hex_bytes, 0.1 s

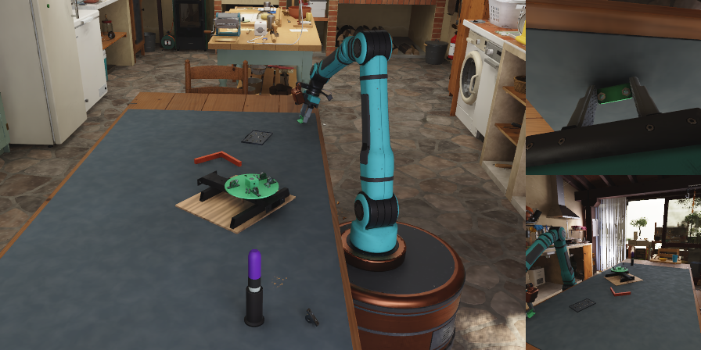R 201 827 2386, -32 94 -9, 27 0 -96, 47. Base. Camera 846, 0 43 90, 100 -1 0

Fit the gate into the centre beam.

7FE7FF8057FB86F802984800800800
